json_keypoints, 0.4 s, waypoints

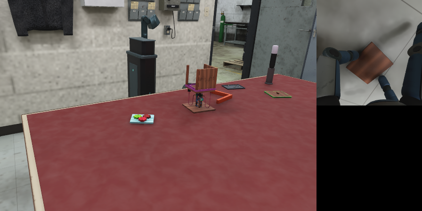R 465 -160 24, 0 0 -100, 96 -30 0, 71, tips 0 -45 157, 124 0 138, 0 45 157, -124 0 138. Base. Camera -848 -1419 1169, 47 81 -36, 87 -49 2
{"arm": {"points": [464.9, -159.7, 144.0, 421.4, -146.0, 23.9, 508.7, -173.0, 24.0], "thumb": [0.0, -44.9, 157.0], "index": [123.8, 0.0, 138.4], "middle": [0.0, 45.4, 157.2], "ring": [-124.0, 0.0, 137.7]}, "base": [0.0, 0.0, 0.000]}

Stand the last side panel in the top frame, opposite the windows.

{"arm": {"points": [464.6, -159.7, 138.9, 423.2, -146.6, 18.7, 507.0, -172.5, 19.0], "thumb": [0.0, -41.0, 157.0], "index": [124.3, 0.0, 138.3], "middle": [0.0, 41.7, 157.2], "ring": [-124.1, 0.0, 137.6]}}
